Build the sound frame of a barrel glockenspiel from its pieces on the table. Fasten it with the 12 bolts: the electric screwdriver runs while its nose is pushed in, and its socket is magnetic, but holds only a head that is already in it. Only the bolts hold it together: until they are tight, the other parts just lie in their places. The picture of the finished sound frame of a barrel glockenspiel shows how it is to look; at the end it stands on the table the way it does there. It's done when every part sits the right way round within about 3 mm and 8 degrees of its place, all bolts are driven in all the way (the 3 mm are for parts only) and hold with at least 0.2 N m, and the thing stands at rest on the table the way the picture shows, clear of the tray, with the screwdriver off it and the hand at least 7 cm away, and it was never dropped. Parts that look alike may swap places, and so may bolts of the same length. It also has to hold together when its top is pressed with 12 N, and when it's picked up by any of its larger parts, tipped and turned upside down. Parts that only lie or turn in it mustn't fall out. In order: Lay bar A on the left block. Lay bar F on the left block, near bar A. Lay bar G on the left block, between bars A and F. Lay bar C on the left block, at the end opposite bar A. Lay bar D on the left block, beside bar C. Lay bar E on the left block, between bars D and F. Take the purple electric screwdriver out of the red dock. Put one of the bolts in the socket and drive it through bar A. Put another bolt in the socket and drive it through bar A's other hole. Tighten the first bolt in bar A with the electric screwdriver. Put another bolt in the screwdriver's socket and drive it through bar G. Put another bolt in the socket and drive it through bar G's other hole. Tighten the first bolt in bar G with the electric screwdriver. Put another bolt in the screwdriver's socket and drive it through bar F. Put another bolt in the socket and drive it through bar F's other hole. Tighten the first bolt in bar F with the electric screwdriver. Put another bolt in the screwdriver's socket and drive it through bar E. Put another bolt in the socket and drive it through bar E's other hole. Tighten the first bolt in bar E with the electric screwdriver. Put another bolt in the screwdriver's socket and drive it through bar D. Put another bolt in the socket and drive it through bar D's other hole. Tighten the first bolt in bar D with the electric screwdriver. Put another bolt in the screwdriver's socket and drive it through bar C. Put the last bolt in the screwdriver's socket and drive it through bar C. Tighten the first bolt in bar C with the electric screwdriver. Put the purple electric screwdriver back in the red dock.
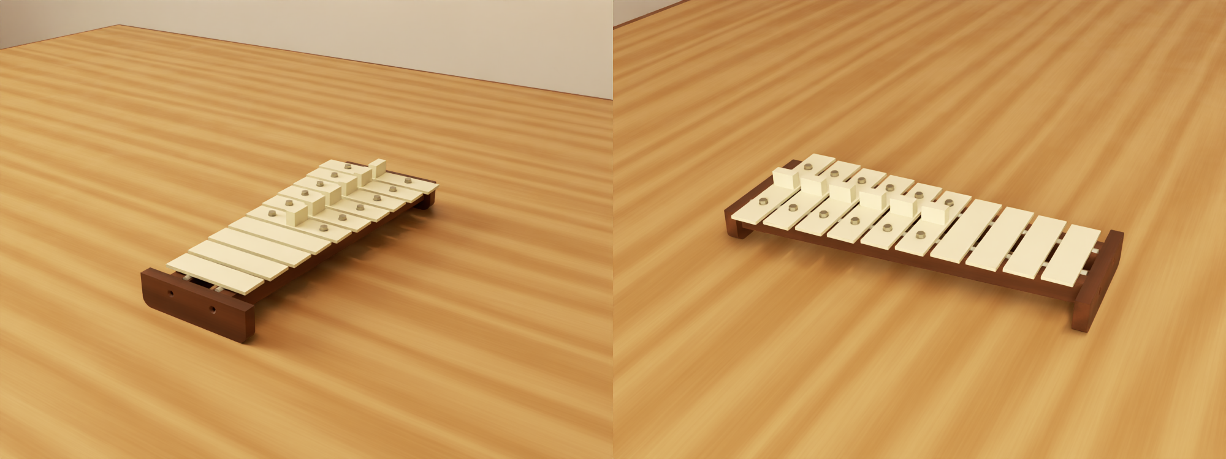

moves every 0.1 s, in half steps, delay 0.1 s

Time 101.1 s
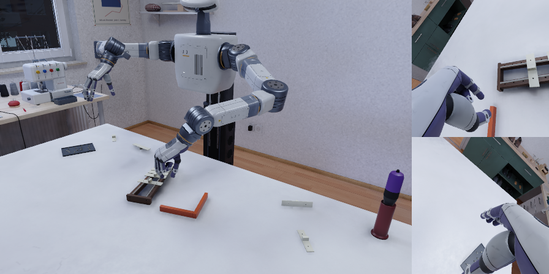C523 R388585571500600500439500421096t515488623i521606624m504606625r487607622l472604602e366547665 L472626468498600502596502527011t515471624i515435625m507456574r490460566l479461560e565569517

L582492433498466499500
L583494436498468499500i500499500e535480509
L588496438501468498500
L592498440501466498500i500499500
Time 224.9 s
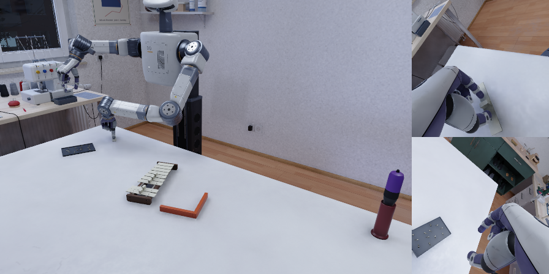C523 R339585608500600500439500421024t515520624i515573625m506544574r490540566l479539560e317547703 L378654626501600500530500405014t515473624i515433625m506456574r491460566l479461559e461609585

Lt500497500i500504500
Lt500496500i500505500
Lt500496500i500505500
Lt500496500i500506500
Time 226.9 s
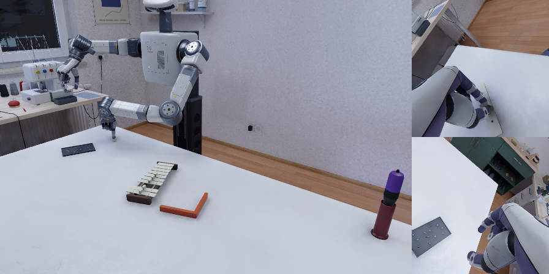C523 R339585608500600500439500421024t515520624i515573625m506544574r490540566l479539560e317547703 L378654626500600500530500405000t515465624i516447626m506456567r490460559l479461554e461609585

Lt501493498m500499498
L501490498m500499498l500499499
L502476495r500499499
L510460478500494500500t501492498
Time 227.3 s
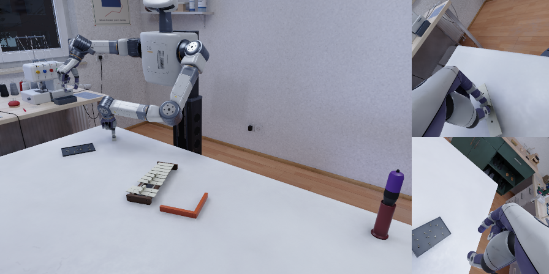C523 R339585608500600500439500421024t515520624i515573625m506544574r490540566l479539560e317547703 L379652625500600500530500405000t515465624i516447626m506455564r490459558l478459553e461609584

L520450459500486500500r500499499
L533450440500482500500
L539456425502480501500
L543462416502480501500
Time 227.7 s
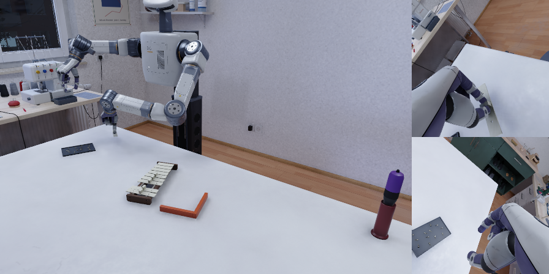C523 R339585608500600500439500421024t515520624i515573625m506544574r490540566l479539560e317547703 L385641614500600500542501409000t515465624i516446626m506455564r490458557l478459552e471606577

L544468414501480498500
L546474411501482498500
L546480411500482500500
L546482409500482500500
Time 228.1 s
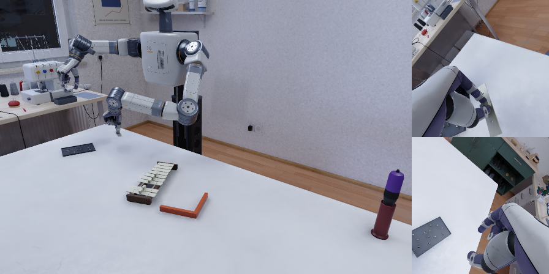C523 R339585608500600500439500421024t515520624i515573625m506544574r490540566l479539560e317547703 L395635595500600501554501416000t515465624i516446626m506455564r490458557l478459552e485603570

L545484408502484501500
L545488408502484501500
L548488410500484500500
L547490412500484500500
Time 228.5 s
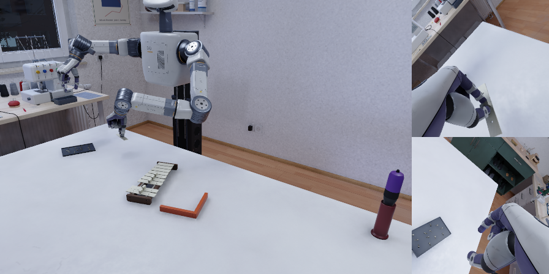C523 R339585608500600500439500421024t515520624i515573625m506544574r490540566l479539560e317547703 L405632575499600502564502424000t515465624i516446626m506455564r490458557l478459552e497598566

L546494411500482500500
L543498412500482500500
L543496412500484500500
L544498410500484500500
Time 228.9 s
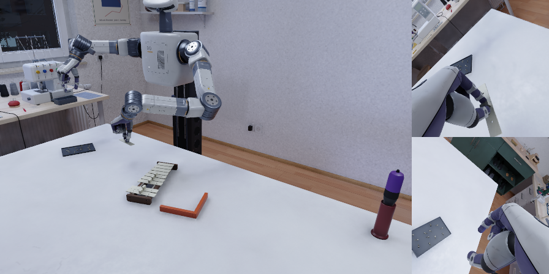C523 R339585608500600500439500421024t515520624i515573625m506544574r490540566l479539560e317547703 L415631556498600502574503432000t515465624i516446626m506455564r490458557l478459552e506594564

L545500408500484500500
L545500408500484500500
L545500408500484500500
L546504409500482500500
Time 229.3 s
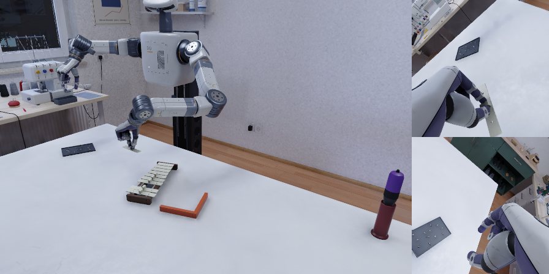C523 R339585608500600500439500421024t515520624i515573625m506544574r490540566l479539560e317547703 L424631536497600502581503442000t515465624i516446626m506455564r490458557l478459552e510590563

L547508412500482500500
L546508411498482499500
L542508409498482499500
L541510411500480500500
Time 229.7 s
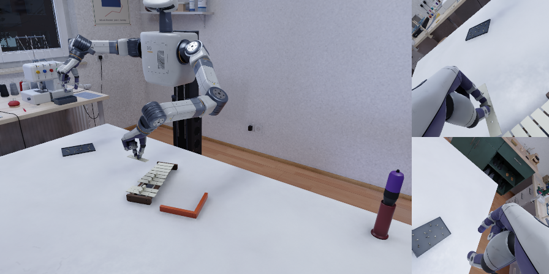C523 R339585608500600500439500421024t515520624i515573625m506544574r490540566l479539560e317547703 L435633517497600502589504454000t515465624i516446626m506455564r490458557l478459552e510587561

L542514414500480500500
L539520421498480499500
L534522432497482501500
L526524446497482501500i501507498
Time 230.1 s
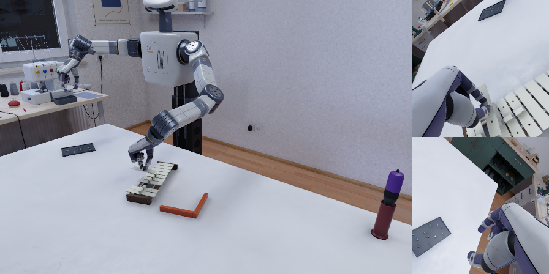C523 R339585608500600500439500421024t515520624i515573625m506544574r490540566l479539560e317547703 L443637500496600502594504467000t515465624i516446626m506455564r490458557l478459552e504584558

L518524460498484499500
L511524474500490500500t501492497
L506520487500494500500
L502514495
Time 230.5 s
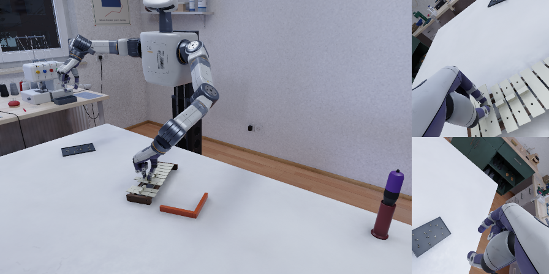C523 R339585608500600500439500421024t515520624i515573625m506544574r490540566l479539560e317547703 L446642494495600502597505475000t515464624i516446626m506455564r490458557l478459552e500583557

L501508498
L501502498498500499500
L500500500
hold
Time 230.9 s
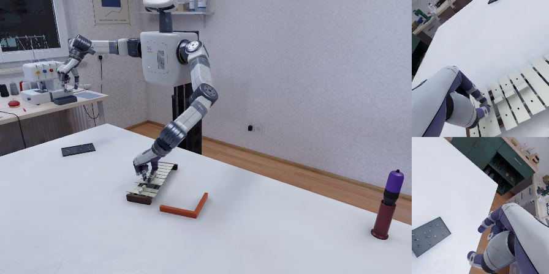C523 R339585608500600500439500421024t515520624i515573625m506544574r490540566l479539560e317547703 L446643493496600501597504476000t515464624i516446626m506455564r490458557l478459552e499584557

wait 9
L500500500
hold
L500500500
hold
hold
hold
hold
hold
hold
hold
hold
L500502500501500503500
L500506500503500503500
L499508497504500506500
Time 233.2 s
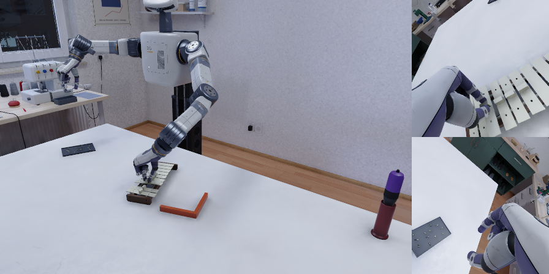C523 R339585608500600500439500421024t515520624i515573625m506544574r490540566l479539560e317547703 L446643493495600502597505476000t515464624i516446626m506455564r490458557l478459552e498584557

L499510497505500509500
L501510498505500509500
L500510500504500506500
L500508500
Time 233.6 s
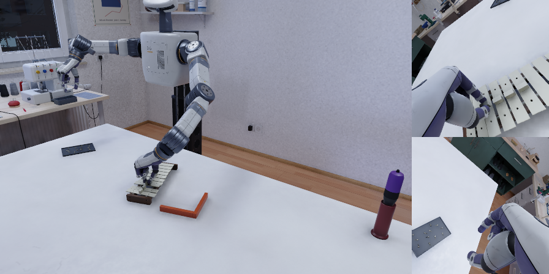C523 R339585608500600500439500421024t515520624i515573625m506544574r490540566l479539560e317547703 L446645493489599505596512476000t515464624i516446626m506455564r490458557l478459552e494582556

L502506501
L502504501
L500504500
hold
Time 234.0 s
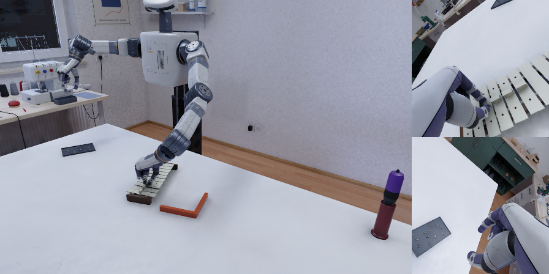C523 R339585608500600500439500421024t515520624i515573625m506544574r490540566l479539560e317547703 L446647493489599506596512476000t515464624i516446626m506455564r490458557l478459552e493582556

hold
Lt501493498
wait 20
Lt501495499i501505499
Lt500499500i500501500
Lt500502500i500499500
Lt500504500i499496500
Lt500507500i499491500m500500501r500500501l500500501
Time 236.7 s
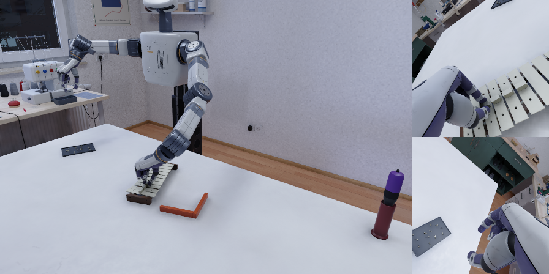C523 R339585609500600500439500421024t515520624i515573625m506544574r490540566l479539560e317547703 L446647493489599505596512476001t515467624i516446626m506455564r490458557l478459552e493582556

Lt500509500i498482500m500501505r500501504l501502503
Lt500510500i499488498m500501507
Lt500509500i500496498m500501506l501502503
Li500503499m500500505r500500502l500501503
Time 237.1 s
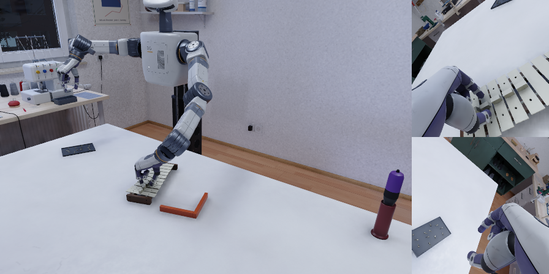C523 R339585609500600500439500421024t515520624i515573625m506544574r490540566l479539560e317547703 L446647493489599505596512476015t515474624i515433625m506456570r490459561l479461555e493582556

Lt500505501m500500502r500500502l500500502
Lm500500502l500500502
Lm500500502r500500502l500500502
Lt499503501i500501500r500500502
hold
Lt499502501r500500502
